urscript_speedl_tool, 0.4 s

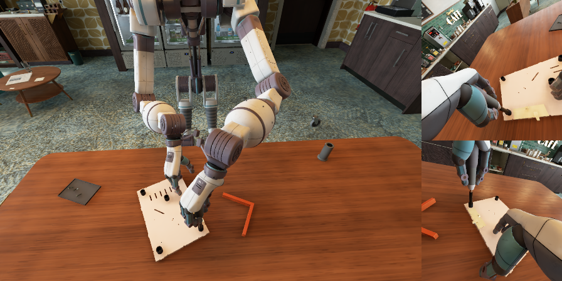R -120 679 476, 29 96 1, -41 14 -90, 61, tips 21 2 153, 21 113 155, 8 54 93. L -44 591 289, 9 100 -2, 68 -5 74, 18, tips 21 -38 152, 33 -80 154, 9 -74 155. Base. Camera 1487, -1 68 73, 100 2 0

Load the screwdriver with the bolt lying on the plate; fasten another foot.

speedl(in_tool([0.000, 0.000, 0.000, 0.00, 0.00, 0.00]), a=5) # right
rq_move(124) # right
set_thumb([0.000, 0.000, 0.000]) # right
set_index([0.000, 0.000, 0.000]) # right
set_middle([0.000, 0.000, 0.000]) # right
speedl(in_tool([-0.001, 0.000, 0.021, 0.00, 0.00, 0.00]), a=5) # left
rq_move(248) # left
set_thumb([0.003, 0.000, -0.002]) # left
set_index([0.000, 0.000, 0.000]) # left
set_middle([0.000, 0.000, 0.000]) # left
set_base([0.000, 0.000, 0.000])
